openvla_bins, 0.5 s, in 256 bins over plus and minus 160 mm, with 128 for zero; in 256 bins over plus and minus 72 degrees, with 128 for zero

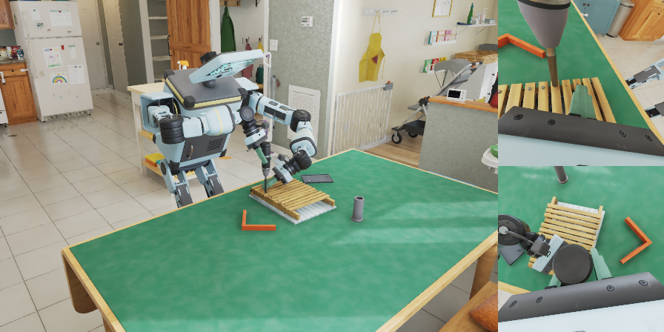R 75 -29 1658, 47 88 11, -45 34 -83, 36. L 71 92 1761, -82 58 -2, -27 -35 90, 0. Base. Camera 804, 0 -93 -37

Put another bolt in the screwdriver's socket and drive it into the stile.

127 127 129 128 128 128 61 128 128 128 128 128 128 0 128 128 128
